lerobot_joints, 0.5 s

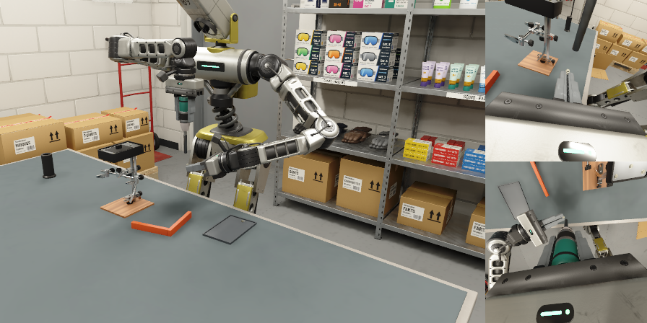R joints 102 0 -88 86 -79 94 -94, 384 79 297, 1 -1 -100, 0 -100 1, 34. L joints 18 51 -40 103 -59 50 -83, 386 98 132, 9 -95 -31, -100 -9 -1, 2. Torso joints 431. Base. Camera 1419 835 595, -83 -44 -33, -48 88 2
{"right_j1.pos": 101.7, "right_j2.pos": 0.5, "right_j3.pos": -87.8, "right_j4.pos": 85.5, "right_j5.pos": -78.9, "right_j6.pos": 93.5, "right_j7.pos": -94.4, "right_grip.pos": 31, "left_j1.pos": 17.8, "left_j2.pos": 50.9, "left_j3.pos": -40.2, "left_j4.pos": 102.7, "left_j5.pos": -58.6, "left_j6.pos": 50.0, "left_j7.pos": -83.1, "left_grip.pos": 2, "t1.pos": 430.8, "forward.pos": 0.0, "left.pos": 0.0, "turn_left.pos": 0.0}

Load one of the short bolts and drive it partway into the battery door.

{"right_j1.pos": 100.7, "right_j2.pos": 0.4, "right_j3.pos": -88.6, "right_j4.pos": 86.3, "right_j5.pos": -79.9, "right_j6.pos": 92.4, "right_j7.pos": -93.8, "right_grip.pos": 0, "left_j1.pos": 16.9, "left_j2.pos": 50.2, "left_j3.pos": -39.7, "left_j4.pos": 103.0, "left_j5.pos": -57.4, "left_j6.pos": 49.9, "left_j7.pos": -83.9, "left_grip.pos": 0, "t1.pos": 430.9, "forward.pos": 0.0, "left.pos": 0.0, "turn_left.pos": 0.0}
